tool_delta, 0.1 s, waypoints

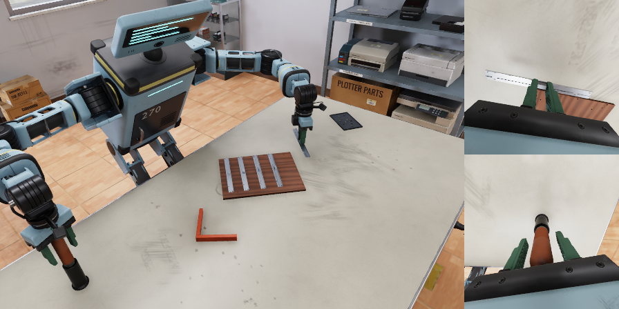R -491 704 566, 0 100 0, -46 0 -89, 56. L 250 781 1169, 0 100 1, 10 1 -100, 17. Base. Camera 851, -3 59 81, 100 5 0

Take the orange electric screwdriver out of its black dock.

R500500500500501499500 L500500500500500499483 B500500500
